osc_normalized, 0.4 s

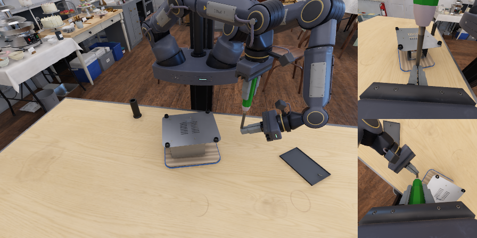R 463 260 303, 0 0 -100, 79 -61 0, 27. L 461 269 133, 0 -90 -44, -100 0 0, 2. Camera 1000 199 657, -71 -25 -66, -26 96 -8

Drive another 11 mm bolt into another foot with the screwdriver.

[-0.021, -0.006, 0.003, 0.000, 0.000, 0.000, 1.00, 0.000, 0.000, 0.000, 0.000, 0.000, 0.000, 1.00]
